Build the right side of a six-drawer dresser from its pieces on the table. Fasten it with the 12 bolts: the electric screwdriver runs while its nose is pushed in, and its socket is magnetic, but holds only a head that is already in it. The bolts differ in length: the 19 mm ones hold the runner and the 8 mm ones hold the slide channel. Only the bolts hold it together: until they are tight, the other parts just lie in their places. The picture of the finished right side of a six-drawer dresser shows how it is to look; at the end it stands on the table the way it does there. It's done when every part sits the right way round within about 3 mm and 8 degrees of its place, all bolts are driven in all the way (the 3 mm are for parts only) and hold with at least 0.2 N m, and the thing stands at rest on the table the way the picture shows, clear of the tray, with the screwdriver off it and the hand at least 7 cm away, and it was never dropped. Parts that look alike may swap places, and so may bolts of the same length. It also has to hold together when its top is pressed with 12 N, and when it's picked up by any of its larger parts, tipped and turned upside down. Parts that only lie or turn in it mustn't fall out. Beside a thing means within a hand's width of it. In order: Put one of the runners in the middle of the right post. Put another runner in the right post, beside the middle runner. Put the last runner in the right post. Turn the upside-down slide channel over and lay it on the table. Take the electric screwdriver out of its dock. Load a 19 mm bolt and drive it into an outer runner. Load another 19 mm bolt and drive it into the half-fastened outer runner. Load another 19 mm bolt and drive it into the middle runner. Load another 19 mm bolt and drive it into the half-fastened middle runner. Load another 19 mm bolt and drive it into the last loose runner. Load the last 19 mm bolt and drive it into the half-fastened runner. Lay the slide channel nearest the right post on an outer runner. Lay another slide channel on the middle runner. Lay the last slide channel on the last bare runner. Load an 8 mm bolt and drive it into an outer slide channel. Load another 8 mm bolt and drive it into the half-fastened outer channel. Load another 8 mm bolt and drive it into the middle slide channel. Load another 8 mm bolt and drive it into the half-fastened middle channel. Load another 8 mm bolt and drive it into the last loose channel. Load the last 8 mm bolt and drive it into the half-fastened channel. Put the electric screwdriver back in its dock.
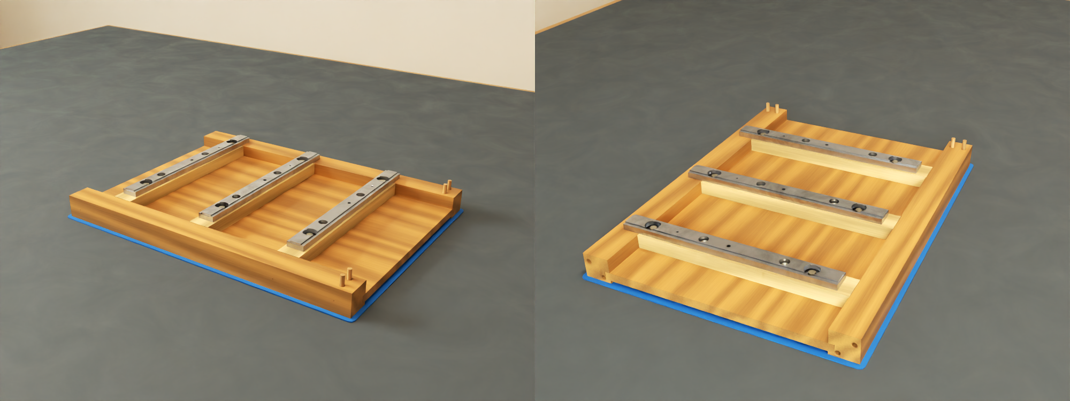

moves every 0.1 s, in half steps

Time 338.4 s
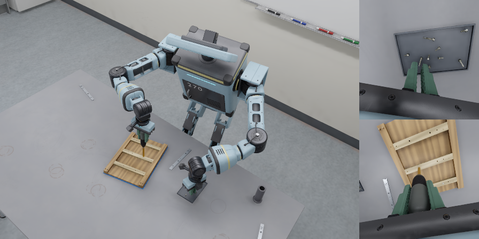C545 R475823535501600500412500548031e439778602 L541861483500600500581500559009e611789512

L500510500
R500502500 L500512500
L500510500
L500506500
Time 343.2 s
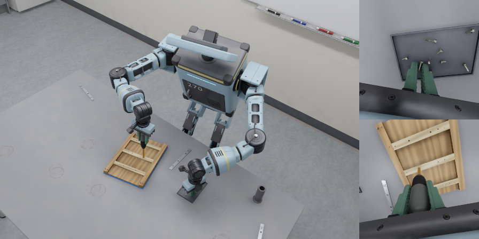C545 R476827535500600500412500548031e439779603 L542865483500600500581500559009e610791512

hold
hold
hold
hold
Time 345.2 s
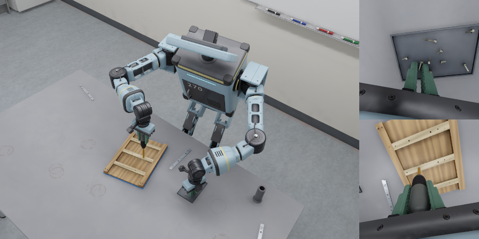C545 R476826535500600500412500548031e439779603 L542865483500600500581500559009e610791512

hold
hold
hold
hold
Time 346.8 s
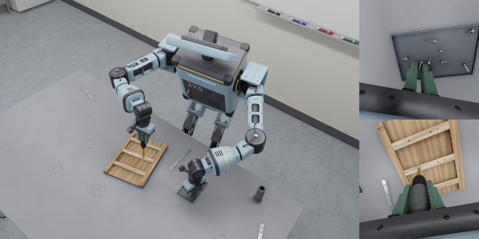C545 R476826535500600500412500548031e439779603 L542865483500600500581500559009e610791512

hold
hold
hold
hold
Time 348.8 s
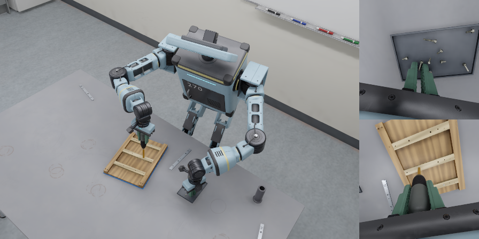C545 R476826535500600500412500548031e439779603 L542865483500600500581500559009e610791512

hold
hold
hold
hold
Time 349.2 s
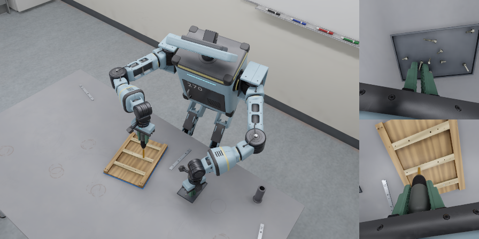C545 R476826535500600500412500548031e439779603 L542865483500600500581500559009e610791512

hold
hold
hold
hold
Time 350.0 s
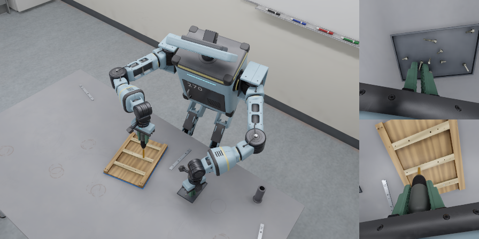C545 R476826535500600500412500548031e439779603 L542865483500600500581500559005e610791512

hold
hold
hold
R500498500 L500492498
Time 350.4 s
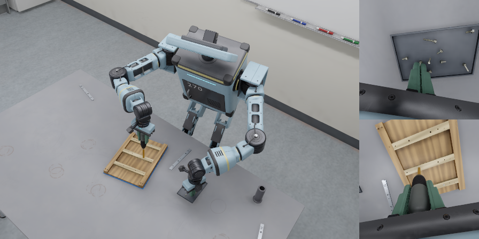C545 R476826535500600500412500548031e439779603 L542865483500600500581500559001e610791512

R500488500 L498482500
R500470500 L493464505500498502500
R500452502 L490452515503496506500
R503450506497500494500 L479456536508492515500
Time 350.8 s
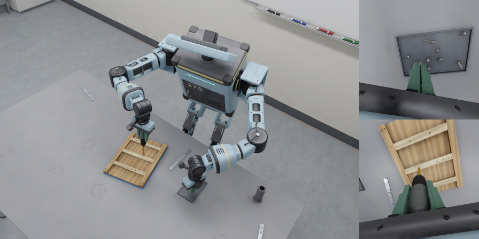C545 R476821535501600500412501548031e439776602 L540858484498600501580501560001e612788512

R507450511492500485500 L463468558513486522500
R510454519487500476500 L448476576521482529500
R511460528482500468500 L439482587524480533500
R512466532481500461500 L438482591526480535500
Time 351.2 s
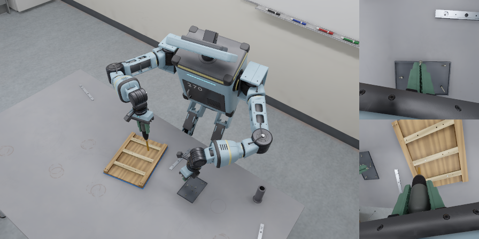C545 R478811539518598490414520547031e433776611 L530852500476596513571508570002e617790512

R516470532481500461500 L438482595528480536500
R519478528480500463500 L438480593530480534500
R521488523482500466500 L438480591532480532500e509534509
R521502513485500474500e487524543 L441480587533482530500
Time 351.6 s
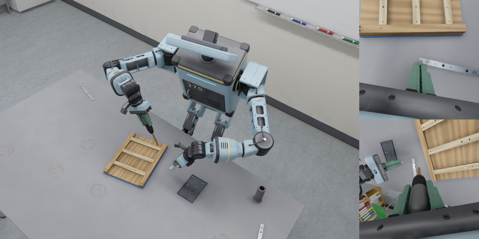C545 R482806546544587476424550542031e427783625 L516848521450582527556507582002e620797514

R520514504490500483500 L446480580531486528500
R518516498 L458482559523490523500
R513516496 L475490539516492514500
R506508497 L488494519507496507500
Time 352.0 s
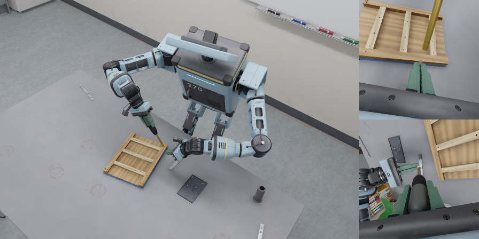C545 R485809546550582472428557540031e426786628 L507844534435567536548500588002e620804517

L495498507
L498500502500500502500
hold
hold
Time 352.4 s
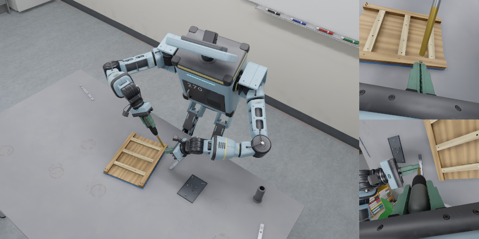C545 R485810546550582473428557540031e426786628 L506844535434566536548500588002e620805517

hold
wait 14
R502502498
R506508497
R508512497
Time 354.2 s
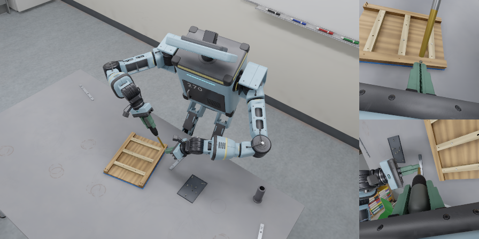C545 R486811545550582473428557540031e426787627 L506844535434566536548500588002e620805517

R506506499 L502498500
R502502500
hold
R500500500
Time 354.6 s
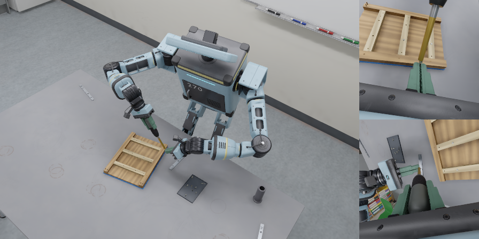C545 R487812545550582473428557540031e427787627 L507844535434566536548500588002e620805517

R502500500
hold
R502500500
R500502498498496500500
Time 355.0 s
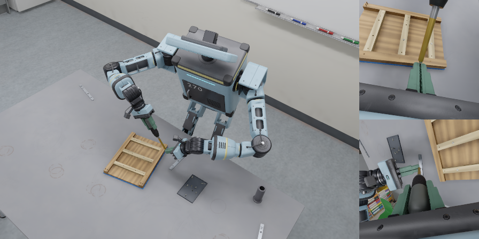C545 R487812545550582473428557539031e427788627 L507844535434566536548500588002e620805517

R500502498494490501500
R502502498489484505500
R504500499485476508500 L498498500
R504500499481470510500
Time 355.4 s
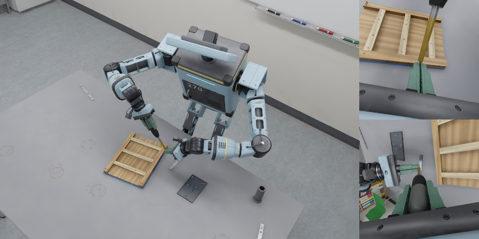C545 R487812545551582473421557523031e427788626 L507844535434566536548500588002e620805517

R504500500478466511500
R503502504476462511500
R501504504474458513500
R500504502474456515500
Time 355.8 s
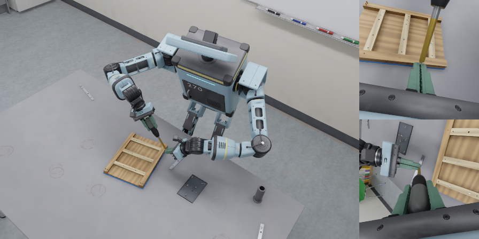C545 R488813545551582472414549487031e427789627 L507844535434566536548500588002e620805517

R498502498472454517500
R499502496470452516500
R501500494470450516500
R502500496468448518500e501498494
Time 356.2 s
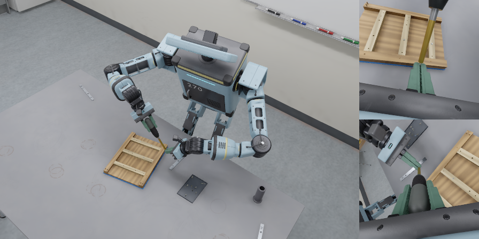C545 R487813545551582473422531446031e428790626 L506844535434566536548500588001e620805517

R504498499468448518500
R504498500468448516500
R504498502466446518500
R504500502464446518500
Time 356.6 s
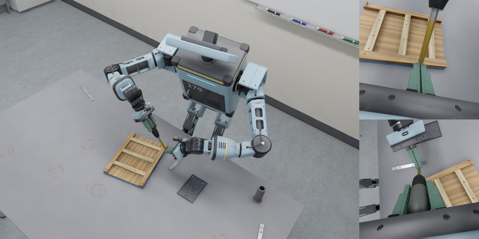C545 R488813545550582473448503415031e428790626 L507844535434566536548500588001e620805517

R502500502466444516500
R500500500466444516500
R500500498466444518500
R502500498472454515500
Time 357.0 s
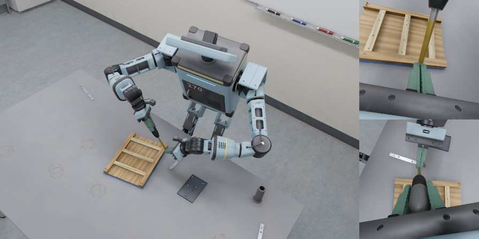C545 R488813545551582473489475404031e428792626 L506844535434566536548500588001e620805517

R502500498487478506500
hold
hold
hold
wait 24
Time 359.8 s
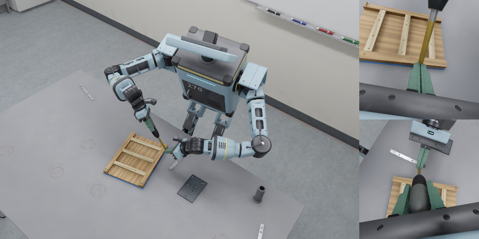C545 R488813545551582473494472404031e428792625 L506844535434566536548500588001e620805517

L500502502500500500514
L500502502500500500511
hold
hold
R498496502 L502500498
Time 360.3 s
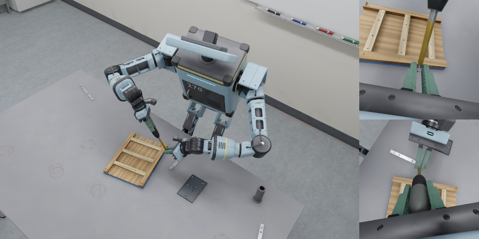C545 R488813545551582473494472404031e428792625 L506844535434566536548500588012e620805517

R496492503 L502502496
R491486505 L507506495500500498500
R485482506502504500500 L511510493
R479482504510514499500 L524516485499496490500
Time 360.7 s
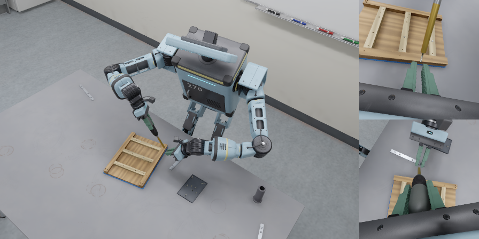C545 R486810546550582473492474404031e428791626 L508846534435567536548499588012e621805517

R476486501522530499500 L544518473496492479500
R472494499532546500500 L561520459494488469503
R468498496538558501500e499470488 L577522447493484461500
R466502496540566501500 L586522440491482457500
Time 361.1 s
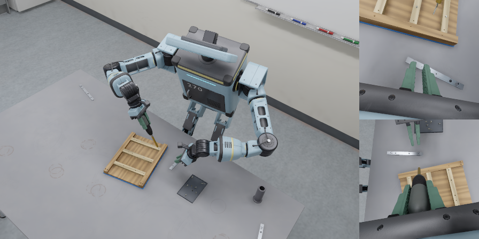C545 R479809545541589478456498410031e427786624 L523850524451583526537493593015e626799515

R466504496540570503500 L590522439490480454495
R466508496538572505500 L592522437488480454500e517460492
R466508494533572508500 L592518437485478456500
R466508494531574508500 L590516439485478458500
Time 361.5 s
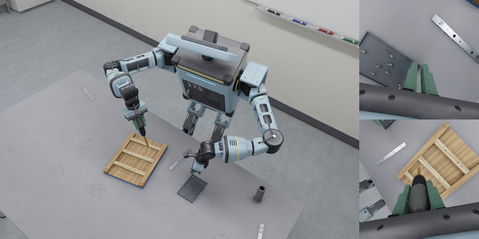C545 R472811544526596486415516449031e428781620 L543855510478597511519493598009e631791514

R466510494529574510500 L585518444485480460500
R466510494525574511500 L570512452484482468500
R468512496523576513500 L551510466489486476500
R470512496518576514500 L528506481494492487500
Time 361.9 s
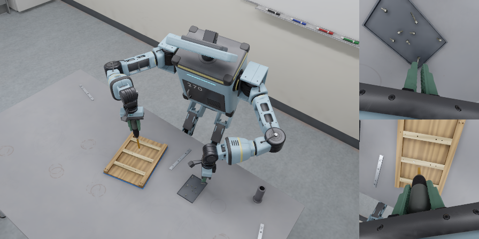C545 R464814543511599494401512507031e430778616 L557857501499600501506499600009e632788514

R470514494516572514500 L509502493497498494500
R474512495512560514500
R484508496507542511500
R492502499503526506500
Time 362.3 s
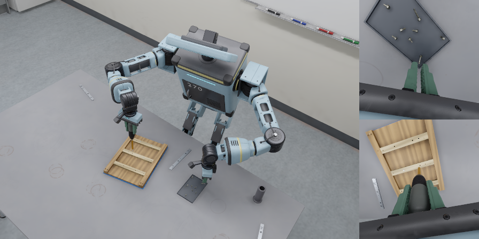C545 R460817542501600500410501544031e432777613 L557857500500600500505500600009e632788514

R496500500
hold
hold
hold
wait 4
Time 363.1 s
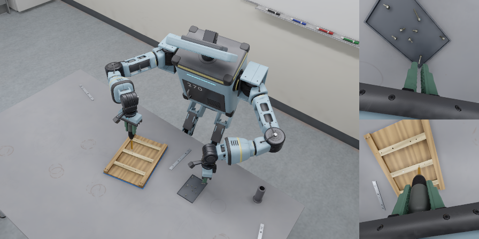C545 R459817542500600500412500548031e432777612 L557857500500600500505500600009e632788514

hold
hold
hold
hold
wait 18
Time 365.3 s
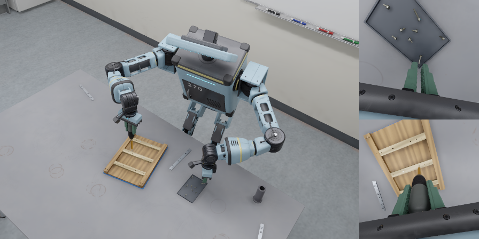C545 R459817542500600500412500548031e432777612 L557857500500600500505500600009e632788514

hold
hold
hold
hold
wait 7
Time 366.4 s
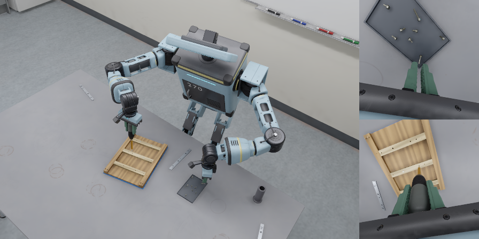C545 R459817542500600500412500548031e432777612 L557857500500600500505500600009e632788514

hold
hold
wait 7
R500502500
R500510500
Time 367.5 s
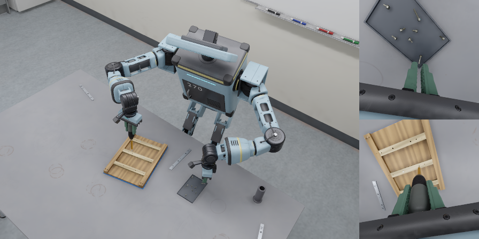C545 R459817542500600500412500548031e432777612 L557857500500600500505500600009e632788514

R500518502
R502516502
R502510500
R500504500
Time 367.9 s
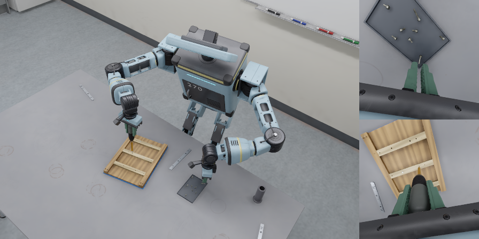C545 R459820542500600500412500548031e432779613 L557857500500600500505500600009e632788514

R500502500
hold
R500500500
hold
R500500500
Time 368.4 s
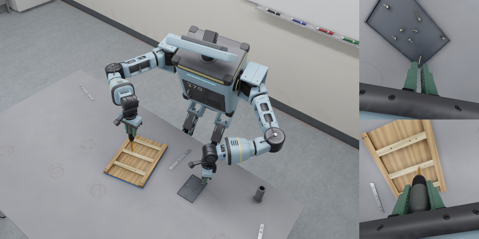C545 R459821542500600500412500548031e432779613 L557857500500600500505500600009e632788514

R500500500
R500502500
R500502500
R500502500
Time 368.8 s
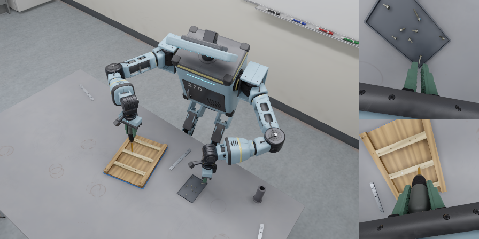C545 R459822542500600500412500548031e432780613 L557857500500600500505500600009e632788514

hold
hold
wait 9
R500500500 L496504501
R500502500 L492506501
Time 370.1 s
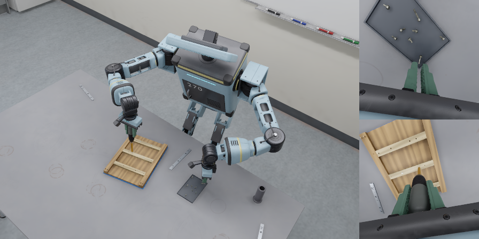C545 R459822542500600500412500548031e432780613 L557858500500600500505500600009e632788513

L490506501
R500502500 L490506501
R500502500 L490506501
R500502500 L490506501
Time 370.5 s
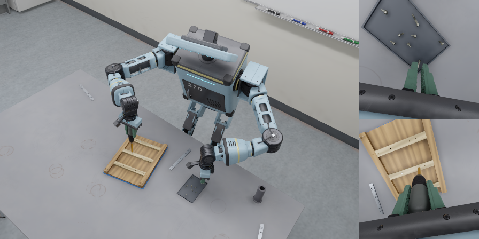C545 R459823542500600500412500548031e432780613 L555859501500600500505500600009e629789513

R500502500 L492508501
L498510502
R502500500 L500510500
R502500500 L500510500
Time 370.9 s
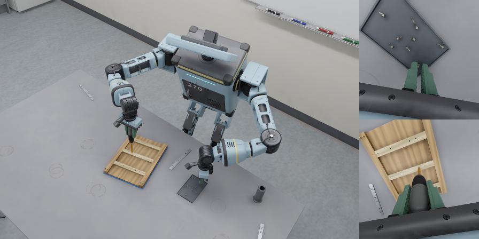C545 R459824542500600500412500548031e432781613 L554861501500600500505500600009e628790513

R500502500 L500512500
L502512502
R500500500 L500510502
L500506500
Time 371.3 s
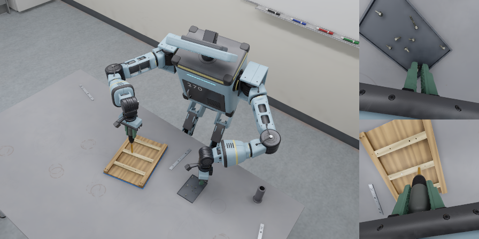C545 R459824542500600500412500548031e432781613 L554864501500600500505500600009e628791514

R500500500
R500502500 L500502498
R500504500
R500510500 L500502500
